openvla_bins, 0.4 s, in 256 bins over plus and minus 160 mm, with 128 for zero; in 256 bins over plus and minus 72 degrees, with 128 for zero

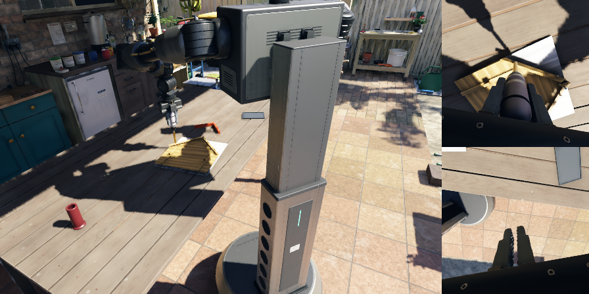R 260 -380 1431, 4 86 51, 12 -52 85, 7. L -254 -131 1415, 4 84 53, 84 -31 44, 32. Base. Camera 767, -4 -86 -51

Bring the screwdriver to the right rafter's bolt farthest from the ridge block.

128 128 128 128 128 128 20 128 129 129 128 128 128 0 128 128 128
